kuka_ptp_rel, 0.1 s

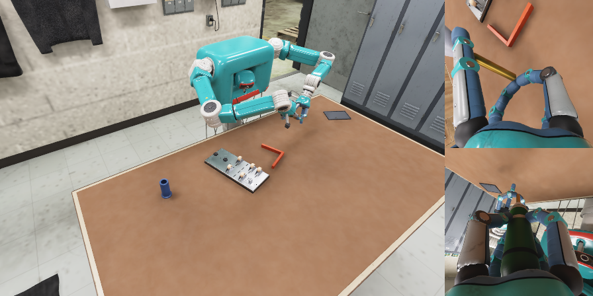R joints 68 41 -45 87 -65 77 55, 468 -47 247, -23 73 -65, -97 -9 24, 28, tips 0 -21 121, 22 0 122, 0 20 123, -19 0 122. L joints 67 53 -67 115 -99 49 -103, 440 61 145, 16 -62 -77, -99 -11 -11, 0, tips 0 5 111, 84 0 118, 0 -6 111, -84 0 118. Torso joints 405. Base. Camera 1071 -954 895, -60 48 -65, 63 78 0

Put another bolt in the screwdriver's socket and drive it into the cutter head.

R: GRIP(12.8)
L: PTP_REL {A1 0.20, A2 -0.16, A3 -0.25, A4 -0.12, A5 -0.21, A6 0.10, A7 -1.19}
L: SET_thumb({thumb_x 0.0, thumb_y 2.9, thumb_z 2.1})
L: SET_middle({middle_x 0.0, middle_y -5.1, middle_z 5.1})
